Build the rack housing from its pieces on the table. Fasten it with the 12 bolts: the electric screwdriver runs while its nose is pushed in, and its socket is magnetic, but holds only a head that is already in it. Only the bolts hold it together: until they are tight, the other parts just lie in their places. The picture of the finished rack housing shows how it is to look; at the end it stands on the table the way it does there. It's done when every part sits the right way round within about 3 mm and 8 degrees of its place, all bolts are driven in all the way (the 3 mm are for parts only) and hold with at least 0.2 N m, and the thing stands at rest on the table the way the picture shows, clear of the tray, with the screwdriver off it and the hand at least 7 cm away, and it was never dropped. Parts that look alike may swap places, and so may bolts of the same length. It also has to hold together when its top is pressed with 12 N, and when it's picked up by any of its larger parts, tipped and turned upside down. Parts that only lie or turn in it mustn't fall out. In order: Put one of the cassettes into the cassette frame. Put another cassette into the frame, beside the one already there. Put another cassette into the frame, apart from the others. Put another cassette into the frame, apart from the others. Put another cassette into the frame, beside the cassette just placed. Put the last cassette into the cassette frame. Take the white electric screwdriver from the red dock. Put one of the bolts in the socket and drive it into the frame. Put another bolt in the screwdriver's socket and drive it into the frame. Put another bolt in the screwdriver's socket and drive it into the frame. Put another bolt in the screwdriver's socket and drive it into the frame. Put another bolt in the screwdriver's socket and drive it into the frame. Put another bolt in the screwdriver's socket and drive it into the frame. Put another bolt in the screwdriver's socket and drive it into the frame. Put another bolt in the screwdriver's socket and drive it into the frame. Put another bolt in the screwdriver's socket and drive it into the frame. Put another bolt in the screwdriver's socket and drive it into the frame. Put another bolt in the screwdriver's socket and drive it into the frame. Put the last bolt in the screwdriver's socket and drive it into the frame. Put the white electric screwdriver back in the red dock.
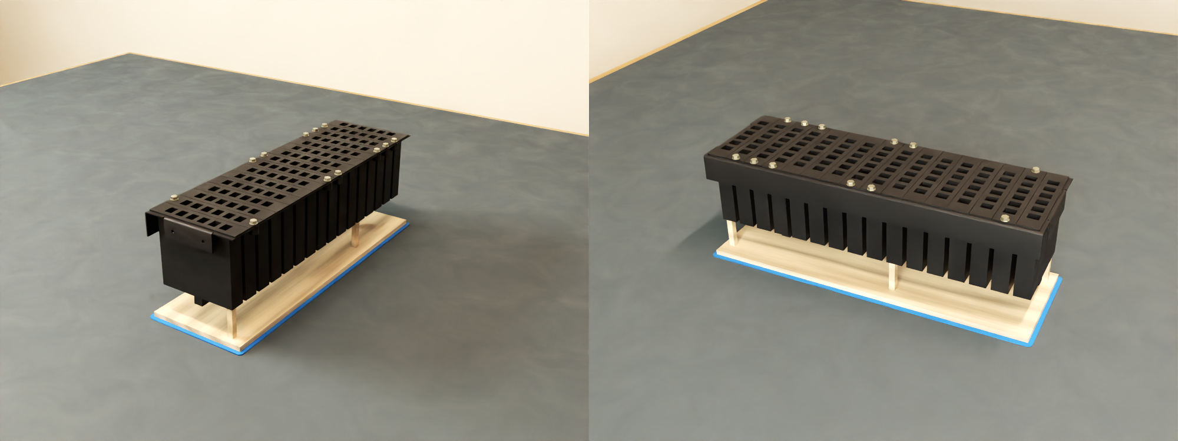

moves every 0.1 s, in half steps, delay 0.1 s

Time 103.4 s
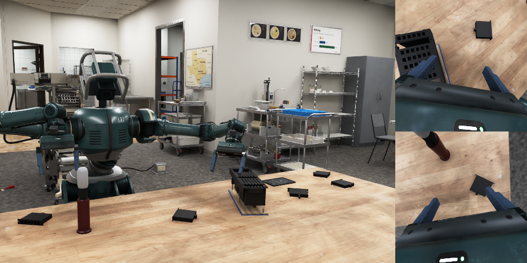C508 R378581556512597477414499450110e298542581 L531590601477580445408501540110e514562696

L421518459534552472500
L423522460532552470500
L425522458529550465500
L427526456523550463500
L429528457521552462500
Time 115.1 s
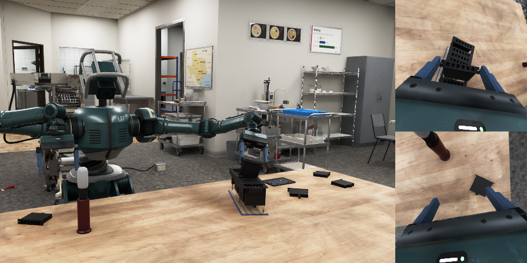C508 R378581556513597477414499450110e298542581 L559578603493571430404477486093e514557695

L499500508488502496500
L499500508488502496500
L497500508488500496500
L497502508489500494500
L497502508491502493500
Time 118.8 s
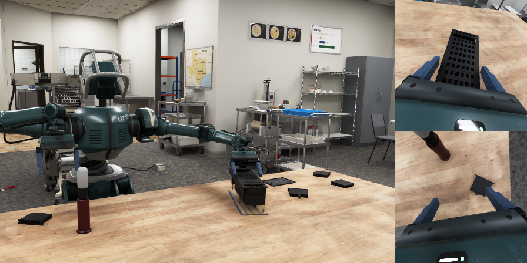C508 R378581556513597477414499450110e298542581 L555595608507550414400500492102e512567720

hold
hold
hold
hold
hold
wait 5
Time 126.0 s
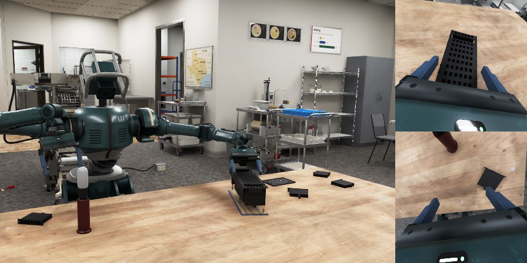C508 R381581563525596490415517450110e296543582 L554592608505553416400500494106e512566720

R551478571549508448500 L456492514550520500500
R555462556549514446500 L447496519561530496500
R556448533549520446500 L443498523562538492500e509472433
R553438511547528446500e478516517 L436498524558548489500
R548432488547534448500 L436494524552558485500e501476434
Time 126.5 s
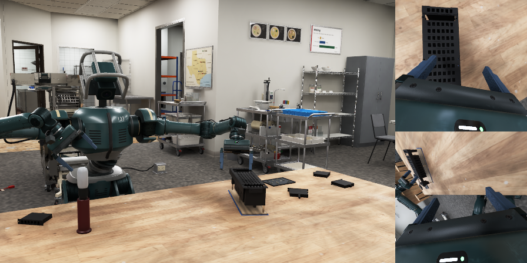C508 R396572578568570523433572481110e288550587 L541590613491587452402501521110e514560708

R541432463545538451500e484510514 L436492524545568482500
R532436440544544453500 L437492522539574479500
R520438422542550457500 L437486520529580478500
R506452406541552461500 L439490518523584477500
R495462395539552467500 L444490515517588478500
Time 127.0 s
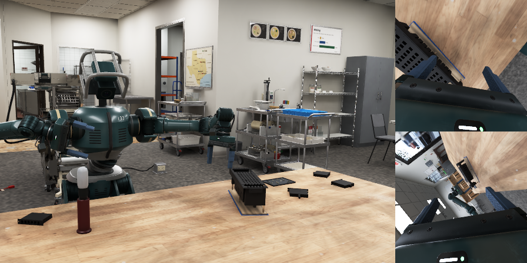C508 R404554563596525508473589536110e284553590 L524587619493599493438501578110e514554694

R484476391538554473500 L446488513511590479500
R476490392535552476500 L448488511505590480500e499480506
R468500391533552480500 L448490509502592482500
R467508409528544487500 L457492507500578486500
R475508442519528492500 L471494504499550492500
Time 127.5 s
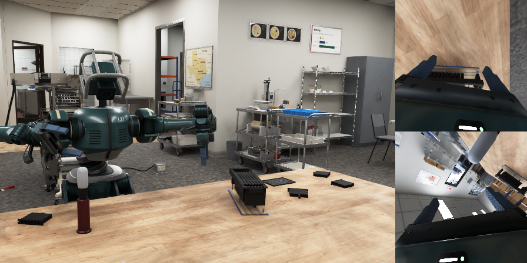C508 R399550534594507466518572566110e283554592 L509584621511599499519499598110e513551694

R482510465513518496500 L483496504499532496500
R486512470510516497500 L486498500498526498500
R485510472508514497500e504454502 L486498500498526498500
R485510472508514497500 L486496500499526496500
R484510470510514497500 L486496502499526496500
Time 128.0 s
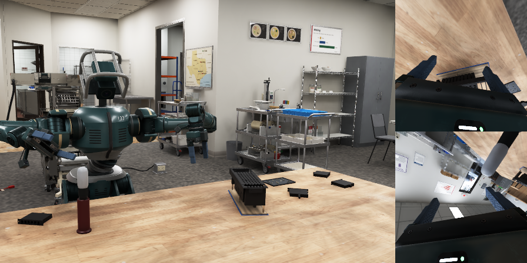C508 R394552524587508452533563570110e283546592 L504582622515599493548499588110e514551696

R478514467512516500500e511456506 L484498500497528496500
R476516467512518500500 L484496500497530496500e501500510
R476516467512518500500e504488501 L486494502496530498500
R478518469512518498500 L486496502496528498500e500494514
R476524467514518498500 L484500500497528496500
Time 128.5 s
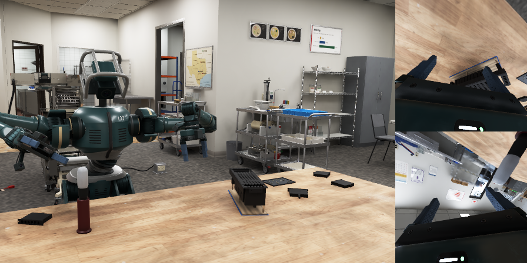C508 R388556516579512440545555570110e285536593 L499582622515598486570499571110e514551698

R474518466512520498500 L484494500497528496500
R463532459520526499500 L486498502496528498500
R454544450526532499500 L486498500496526498500
R444556448530538500500 L490498501498518498500
R434566451536542501500 L494498499500508500500
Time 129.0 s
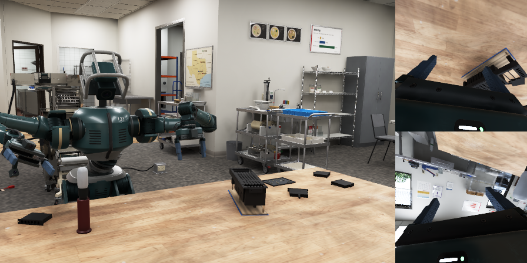C508 R378565504562524426563542566110e287536592 L495581622514597478586498551110e514551701

R427576456540546501500
R426580466542546501500e514504488 L500500500
R426584480546546504500e512514485
R426588494550546504500e512518483
R430590511552546505500e514522482
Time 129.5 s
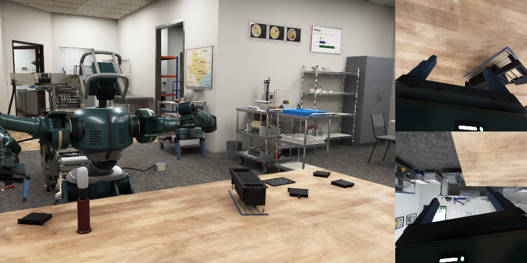C508 R358587494527557422586521546110e290537588 L495580622514597478587499549110e514551701

R436590526556544505500e515528480
R446584541562542506500e519534478
R457578555564540504500e523530477
R471566567564538502500
R485548573566534501500
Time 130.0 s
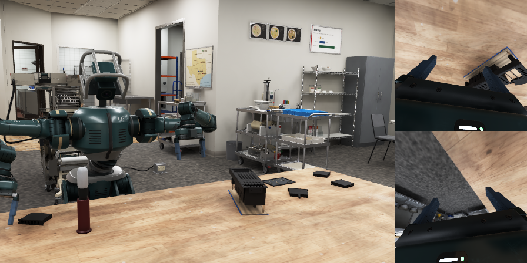C508 R343610505499592461598508516110e295544583 L495580622514597478587499549110e514551701

R502532577567528499500
R520518579567524497500
R537502573565522494500
R552486563566518490500
R552478549556514489500
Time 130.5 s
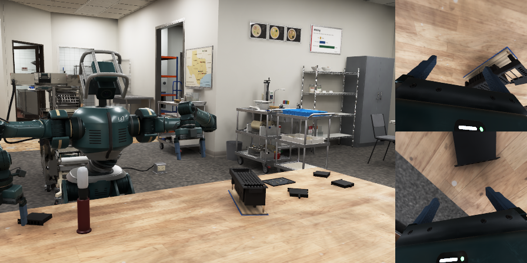C508 R347616526499597523600503494110e307547576 L495581622514597478587499549110e514550701

R540480531539508491500
R524488517523504495500
R511494507
hold
L500500500
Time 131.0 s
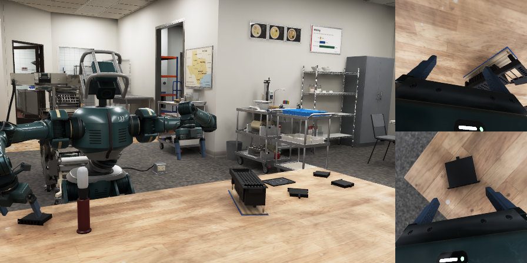C508 R355612533506588548599499488110e318550572 L495581622514597478587499549110e514550701

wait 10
R502502500
R503506504e502496500
R507514509
R510520513
R512528518500500498493
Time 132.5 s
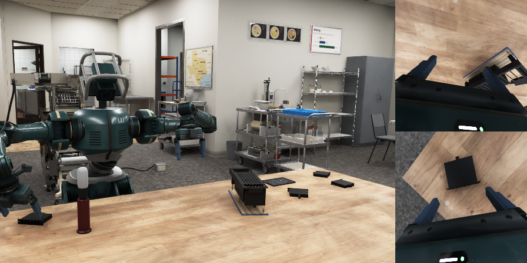C508 R355614533506588548599500488110e318550572 L495581622514597478587499549110e514552701

R508532519
R506528517
R504520513
R503514508
R499508504
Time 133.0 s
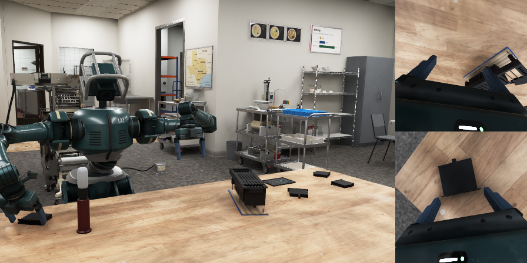C508 R358621538506588548599499489103e315552573 L495581622514597478587499549110e514552701

R500506502
hold
hold
R500500500500500500477
hold
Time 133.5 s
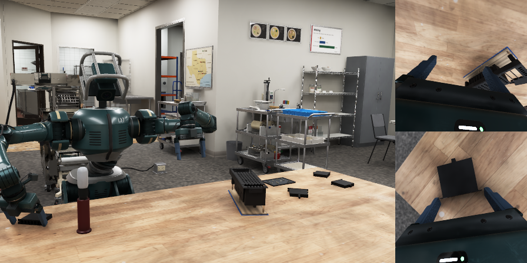C508 R358622539506588548599499488103e315553573 L495581622514597478587499549110e514552701

hold
hold
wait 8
R500498500
R500492500
R500480500
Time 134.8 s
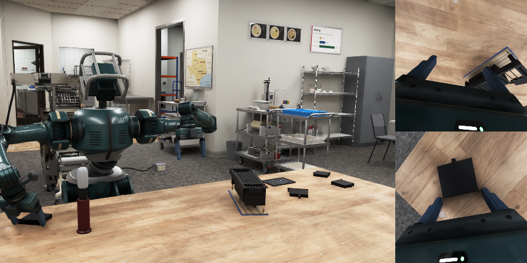C508 R358622539506588548599499489093e315553573 L495581622514597478587499549110e514552701

R500464500
R498448500
R500432500502500500500
R500420500e497466506
R500412500
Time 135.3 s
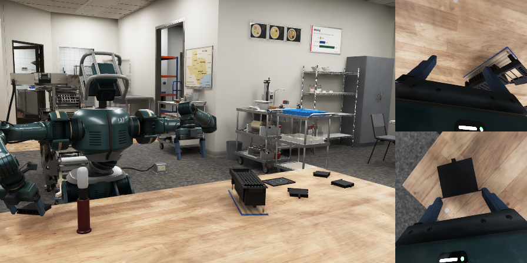C508 R357611539506588548599499488093e313549574 L495581622514597478587499549110e514552701

R500408500
R502412500
R502414500e509464505
R500418500
R500428500
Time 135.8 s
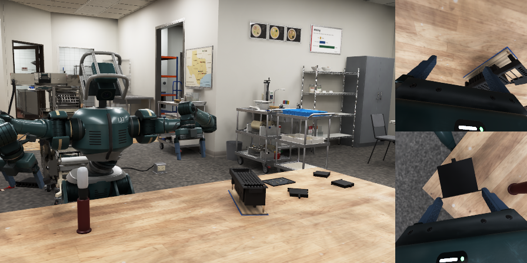C508 R357587538506588548599499488093e314539575 L495581622514597478587499549110e514551701

R500452500e511476506
R500472500
R500488500500500500500
hold
R500500500
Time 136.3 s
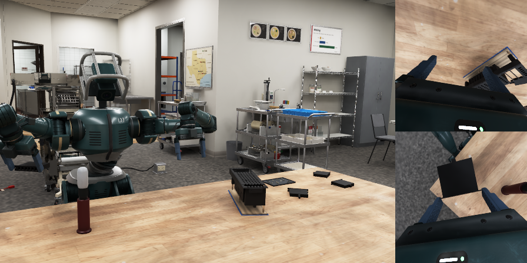C508 R357575538506588548599499488093e316534576 L495581622514597478587499549110e514552701

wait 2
B500501500
B500504501
B500508503
B501513504
B501517505
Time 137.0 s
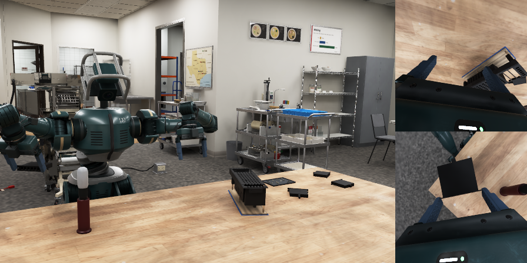C508 R360575539506588548599499489093e318534577 L497580624514597478587499550110e515552702

B501521506
B502525507
B502529508
B502531509
B502533510
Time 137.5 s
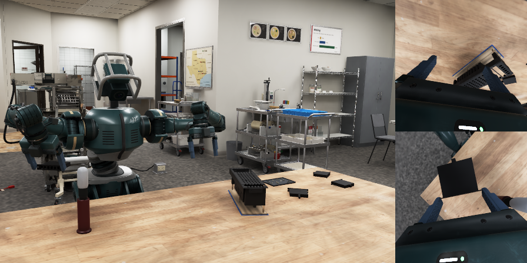C508 R376575545505588548600499492093e332534580 L511581633514597479585499552110e526552711

B502535510
B502536510
B502537511
B501537511
B501536511
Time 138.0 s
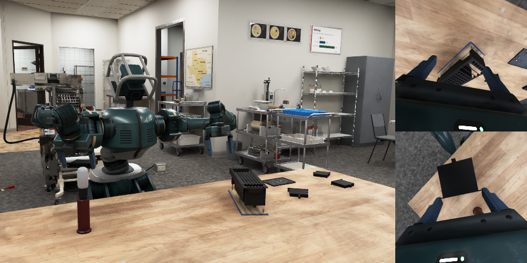C508 R400575554503588548600499496093e353534587 L531581648515597479583499556110e542552726

B502535510
B502533510
B502531509
B502529508
B502526507
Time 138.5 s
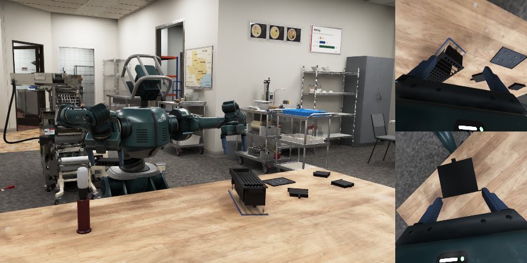C508 R421575563501588548600499499093e374534595 L548581662516597480581499559110e557552741

B501522506
B501517505
B501513504
B500509503
B500505502
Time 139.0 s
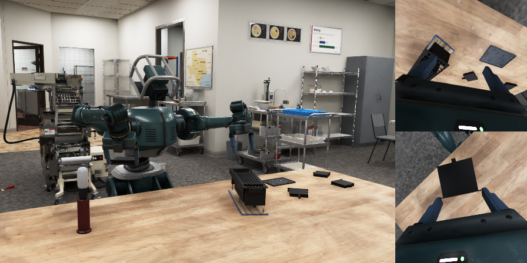C508 R433575569500588548600499501093e386534600 L558581670516597480580499560110e566552750

B500503501
B501504501
B502509503
B503514504
B504519505
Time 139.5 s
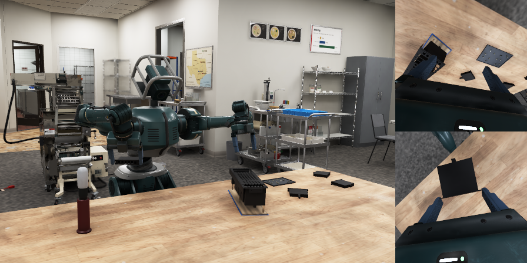C508 R437575570500588548600499502093e390534601 L561580672517597481579499561110e569552752

B504523507
B505527508
B506530509
B506532510
B506534510
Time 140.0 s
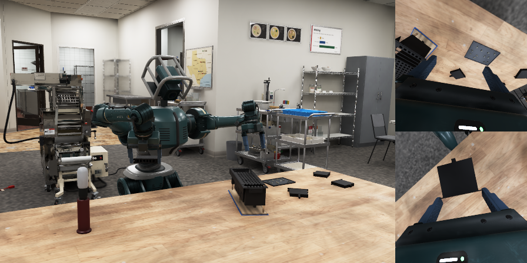C508 R454575577498588548600499505093e405534606 L576581682517597481578499563110e580552762

B506535510
B507536511
B507537511
B507537511
B507535511
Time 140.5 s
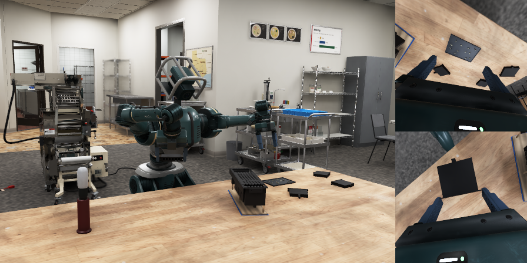C508 R478575587496588548600499509093e427534614 L595581698518597482575499566110e596552777

B506533510
B506532510
B505530509
B505526508
B504522507
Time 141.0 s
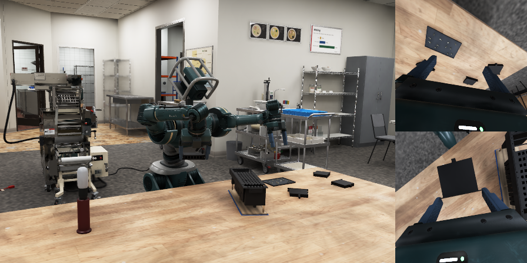C508 R499575597494588548599499513093e448534623 L612581712518597482572499569110e610552792

B504519506
B503515504
B502510502
B501505501
hold
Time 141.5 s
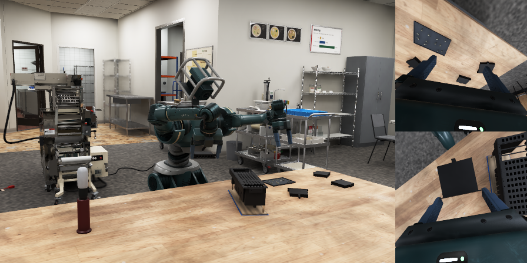C508 R508575602494588548599499515093e458534627 L619581719519597483571499570110e617552799

hold
hold
hold
hold
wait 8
R509498495496500499500
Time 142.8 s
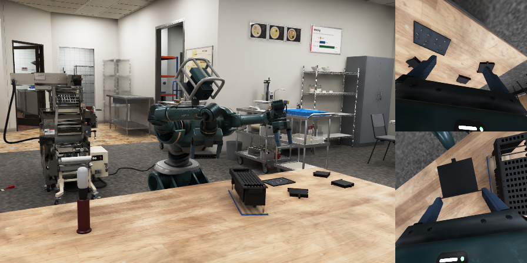C508 R508575602494588548599499515093e459534627 L619581719519597483571499570110e617552800

R522498489486498500500
R543496477470494498500
R569494463454490498500
R589490453444490499500e556468515
R595488450439490500500
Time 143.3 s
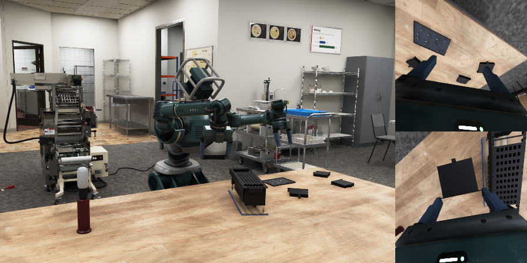C508 R520574595493597522598503520093e464531628 L619581719519597483571499570110e617552800

R596484446436490500500
R596484444434492499500e560474522
R594482446436494500500
R593480450437494500500
R587484453441496500500
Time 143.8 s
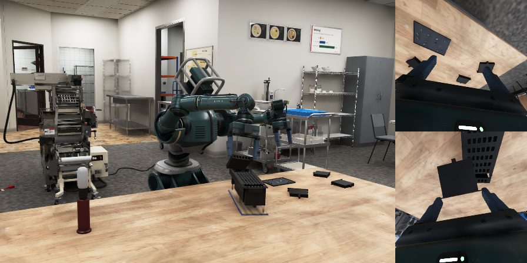C508 R547569581494593463596515522093e482524634 L619581719519597483571499570110e617551800

R578492458447498501500
R558504469460498501500
R532516484476498501500
R511518493
R502514496498500500500
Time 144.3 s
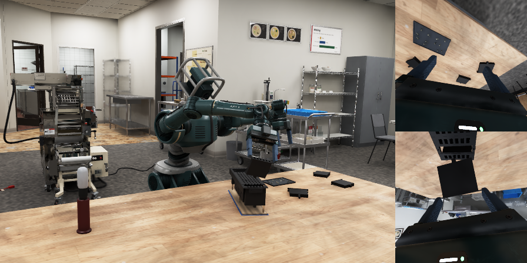C508 R562570573494573432596523517093e497527640 L619581719519597483571499570110e617551800

R500508500
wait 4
R500500500
hold
hold
R500500500
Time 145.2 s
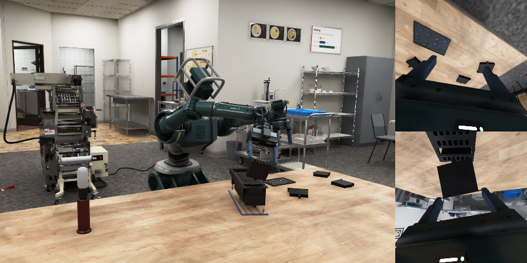C508 R562571573494573432596523517093e497528639 L619581719519597483571499570110e617551800

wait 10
R500500500498500500500
R500502500
R500504500
R498508500
R498508500
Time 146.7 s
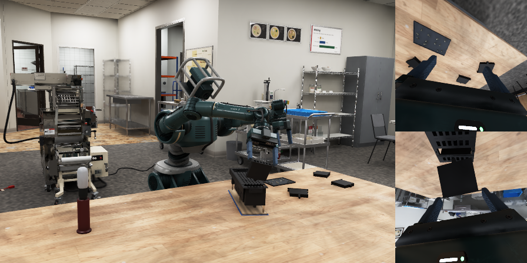C508 R562572573494573432596523517093e497528639 L619581719519597483571499570110e617551800

R498508500
hold
R500504500
R500504502
R498508504
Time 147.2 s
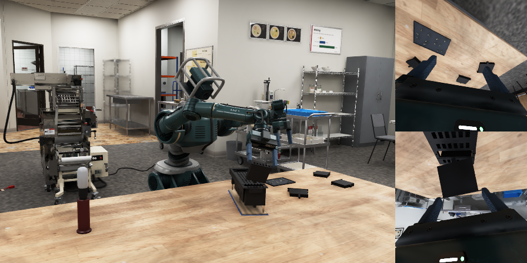C508 R562574573494573432596523517093e496528639 L619581719519597483571499570110e617551800

R498508504
R498508504e495512493
R498508504
R498508502
R498506502
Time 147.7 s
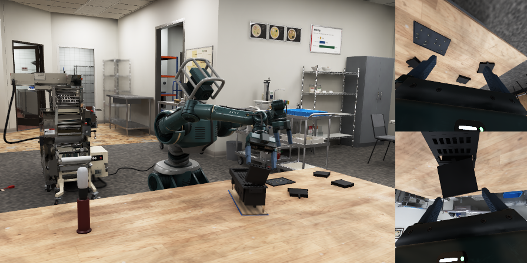C508 R561576574494573432596523517093e495530637 L619581719519597483571499570110e617552800

hold
R500504500
R500502498
R500500498498500500500
R500498498496500499500
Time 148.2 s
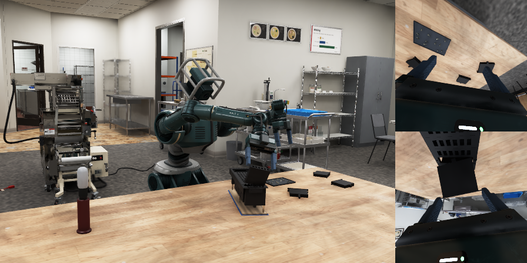C508 R561577573494573432596523517093e495530637 L619581719519597483571499570110e617552800

R500498502492502499500
R499498506488502498500
R499500506488502496500
R499502506488502496500
R499502508488500496500
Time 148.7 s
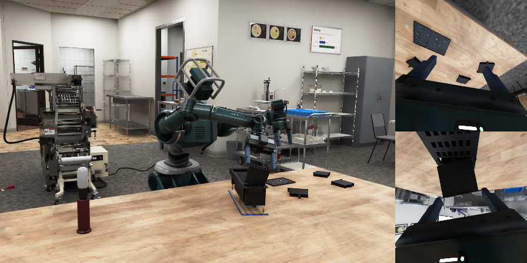C508 R561577575495567426597522514093e493529637 L619581719519597483571499570110e617552800

R497502508489500494500e487502492
R497504506489502493500
R497504506491502493500e487506490
R495504505491502493500
R495504505491500489500e481508490
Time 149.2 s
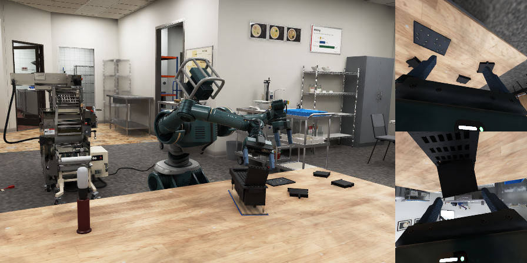C508 R560578577498559420598518511093e490530635 L619580719519597483571499570110e617552800

R495506505493500489500
R495506505495500489500
R496504503495500489500
R496506503497500490500
R498508504497500492500
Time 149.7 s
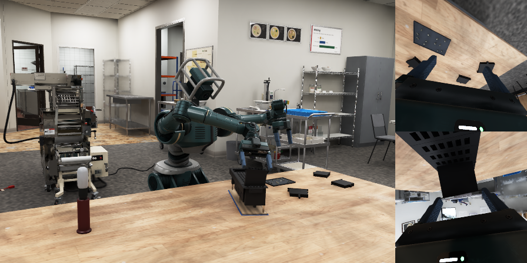C508 R558579578503555416599509509093e485531633 L619580719519597483571499570110e617552800

R498508504497500492500
R498508504497500492500
R498510504497500494500
R498510502497500496500
R498508502499500496500
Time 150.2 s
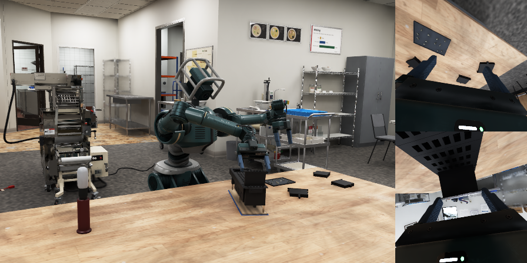C508 R557582579506552415600503509093e483531632 L619581719519597483571499570110e617552800

hold
hold
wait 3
R500504500498500500500
R500510502
R500522502498500498500
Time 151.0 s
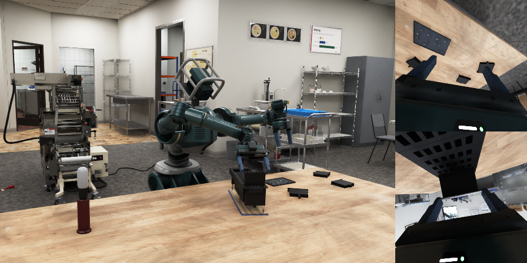C508 R557583579507551414600502509093e482532631 L619581719519597483571499570110e617552800

R500532502498500498500
R500540500
R502540500e503532490
R502530500
R502520500
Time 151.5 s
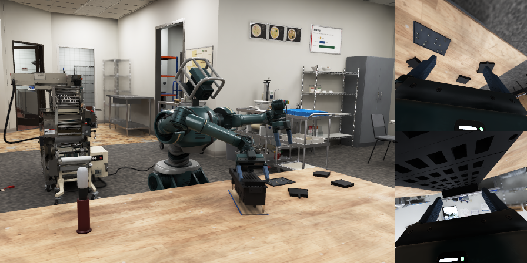C508 R557592579507550414600501509093e483538630 L619580719519597483571499570110e617552800

R502512500
hold
R502502500
R502502500500498500514
R502502500500498500509
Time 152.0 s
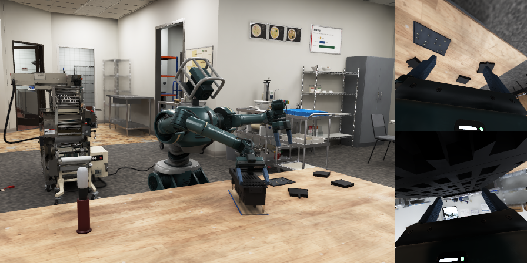C508 R557595579507550413600501509093e484540629 L619581719519597483571499570110e617552800

hold
hold
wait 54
R500498500 L500502498
R498492500 L500506486498506500500
R498484502502502500508 L500514470498512498500
